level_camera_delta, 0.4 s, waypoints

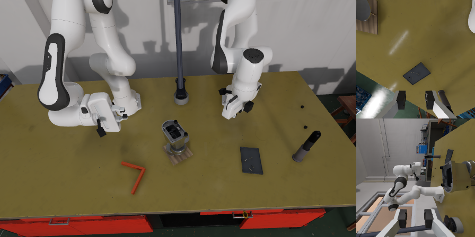R -247 550 535, 100 0 2, 0 100 0, 27. L 238 630 596, -1 100 -1, 73 2 68, 30. Camera 884, -3 74 67, 100 4 0

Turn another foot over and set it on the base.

R500500500500500500500 L665509523501479498500
